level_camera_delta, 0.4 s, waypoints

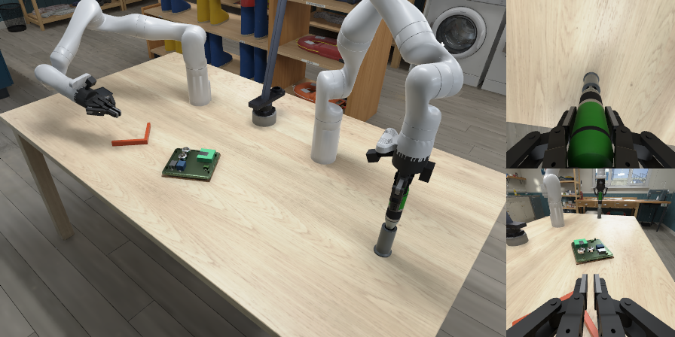R -505 692 1247, 87 24 -43, -44 0 -90, 8. L 355 638 717, -1 100 0, 52 1 86, 39. Camera 831, 0 61 80, 100 0 0

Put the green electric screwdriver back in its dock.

R500500500500500500501 L500508500500500500490
